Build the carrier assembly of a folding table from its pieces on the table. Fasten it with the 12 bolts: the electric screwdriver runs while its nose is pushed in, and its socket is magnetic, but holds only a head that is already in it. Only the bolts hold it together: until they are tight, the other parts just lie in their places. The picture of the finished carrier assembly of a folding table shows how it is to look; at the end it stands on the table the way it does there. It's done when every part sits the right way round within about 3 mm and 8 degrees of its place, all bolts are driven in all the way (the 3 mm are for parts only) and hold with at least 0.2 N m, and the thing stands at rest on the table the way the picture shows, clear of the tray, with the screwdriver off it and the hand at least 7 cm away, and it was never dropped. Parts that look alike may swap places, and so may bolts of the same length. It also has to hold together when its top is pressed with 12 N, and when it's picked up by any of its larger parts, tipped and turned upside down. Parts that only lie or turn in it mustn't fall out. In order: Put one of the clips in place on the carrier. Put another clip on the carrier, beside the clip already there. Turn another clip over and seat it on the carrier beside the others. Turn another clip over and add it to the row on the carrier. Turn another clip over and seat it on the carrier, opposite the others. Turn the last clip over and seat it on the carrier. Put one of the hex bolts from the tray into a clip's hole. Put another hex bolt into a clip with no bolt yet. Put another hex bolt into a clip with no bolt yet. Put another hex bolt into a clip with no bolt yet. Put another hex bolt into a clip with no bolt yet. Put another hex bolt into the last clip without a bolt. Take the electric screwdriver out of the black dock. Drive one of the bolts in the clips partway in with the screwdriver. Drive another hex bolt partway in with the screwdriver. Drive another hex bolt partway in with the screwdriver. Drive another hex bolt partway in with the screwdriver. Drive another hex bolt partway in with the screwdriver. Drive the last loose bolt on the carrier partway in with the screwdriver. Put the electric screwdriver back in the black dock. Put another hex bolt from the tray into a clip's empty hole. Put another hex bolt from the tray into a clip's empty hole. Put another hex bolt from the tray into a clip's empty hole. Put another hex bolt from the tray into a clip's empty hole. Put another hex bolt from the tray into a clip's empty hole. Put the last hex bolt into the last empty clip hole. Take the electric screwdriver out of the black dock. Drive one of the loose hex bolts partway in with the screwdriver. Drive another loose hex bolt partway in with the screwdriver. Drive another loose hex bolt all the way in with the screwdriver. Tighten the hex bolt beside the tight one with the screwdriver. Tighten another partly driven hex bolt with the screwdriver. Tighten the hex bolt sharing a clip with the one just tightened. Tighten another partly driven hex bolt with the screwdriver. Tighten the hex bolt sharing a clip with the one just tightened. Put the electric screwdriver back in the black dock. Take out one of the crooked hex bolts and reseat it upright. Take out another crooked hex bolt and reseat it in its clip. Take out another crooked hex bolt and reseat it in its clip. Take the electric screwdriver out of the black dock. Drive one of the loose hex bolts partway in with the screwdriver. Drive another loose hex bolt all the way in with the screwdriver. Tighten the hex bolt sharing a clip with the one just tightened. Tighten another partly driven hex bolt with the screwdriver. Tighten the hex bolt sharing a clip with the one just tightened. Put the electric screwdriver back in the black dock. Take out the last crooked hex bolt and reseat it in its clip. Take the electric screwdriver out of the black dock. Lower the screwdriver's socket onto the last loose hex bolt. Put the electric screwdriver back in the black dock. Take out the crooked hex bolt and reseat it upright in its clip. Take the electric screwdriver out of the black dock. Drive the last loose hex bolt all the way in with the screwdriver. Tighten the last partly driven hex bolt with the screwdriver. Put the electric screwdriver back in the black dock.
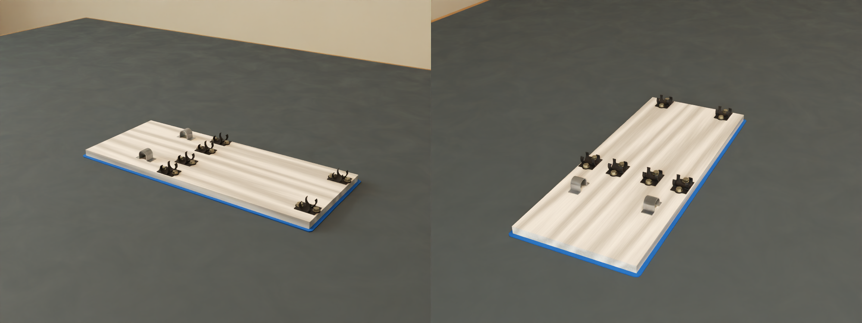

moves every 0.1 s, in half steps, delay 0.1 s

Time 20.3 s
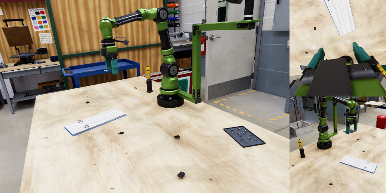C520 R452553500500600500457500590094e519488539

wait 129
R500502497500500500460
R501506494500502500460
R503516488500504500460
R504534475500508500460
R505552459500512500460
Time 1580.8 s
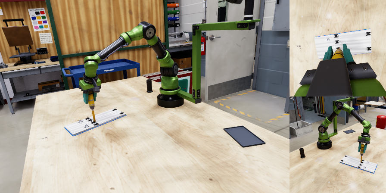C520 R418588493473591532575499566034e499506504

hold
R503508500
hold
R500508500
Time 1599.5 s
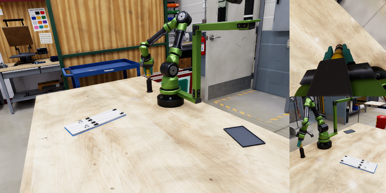C520 R499586614509591541598500478033e557495567

R500510500
R500506500
R500504500
hold
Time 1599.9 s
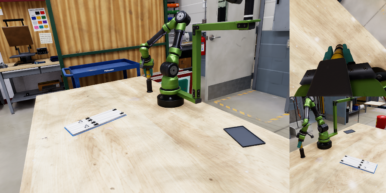C520 R499588614509591540598500478033e555495567

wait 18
R501502502500500500519
hold
hold
R501502502502500499500
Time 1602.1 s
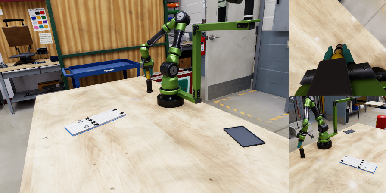C520 R499588614509591540598500478033e556495567

hold
hold
hold
hold
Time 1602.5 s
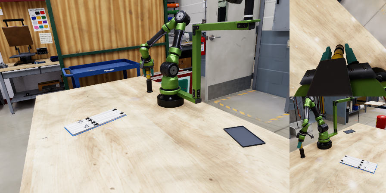C520 R499589614509591541598500478052e555495567

hold
R499496498
R498494497
R497482492e517506500
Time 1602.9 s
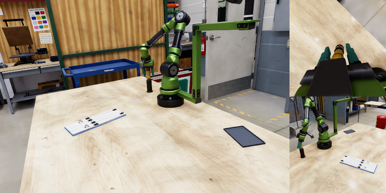C520 R499588614509591541598500479052e555495567

R498470487
R497456482
R495448476
R496442474
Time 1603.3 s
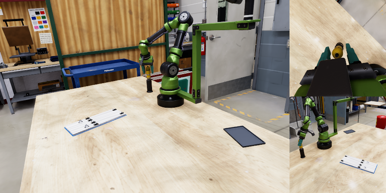C520 R498579610509591541598500479052e561497565

R496442474
R496450478
R495462484e513506498
R497472490
